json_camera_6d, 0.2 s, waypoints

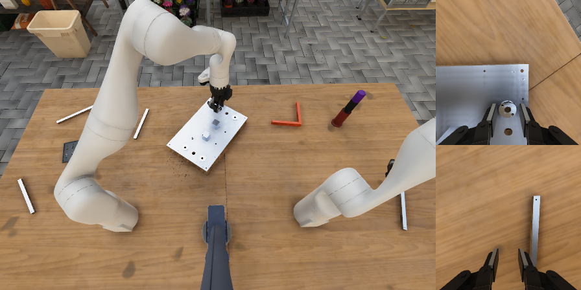R 666 114 795, 0 49 87, 94 29 -17, 32. L 5 -175 945, 0 49 87, 59 -70 40, 36. Camera 808, 0 -49 -87
{"right": {"position": [0.666, 0.114, 0.795], "rotation": [0.338, -0.821, 0.459, 0.941, 0.293, -0.168], "gripper": 0.032}, "left": {"position": [0.005, -0.175, 0.945], "rotation": [-0.808, -0.515, 0.287, 0.589, -0.705, 0.395], "gripper": 0.036}}

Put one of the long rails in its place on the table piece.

{"right": {"position": [0.667, 0.115, 0.794], "rotation": [0.338, -0.821, 0.459, 0.941, 0.293, -0.168], "gripper": 0.032}, "left": {"position": [0.005, -0.174, 0.946], "rotation": [-0.807, -0.516, 0.287, 0.591, -0.702, 0.399], "gripper": 0.036}}
